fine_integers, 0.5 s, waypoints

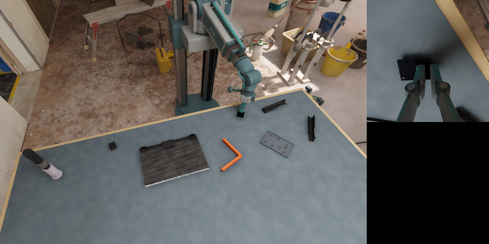R 526 84 33, 0 0 -100, -80 60 0, 7. Base. Camera 1178 -421 909, -59 14 -79, 26 96 -3
52626,8368,3318,14110,-28053,50,691,0,0,0

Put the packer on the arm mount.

54516,530,7215,11656,-29173,13,0,0,0,0
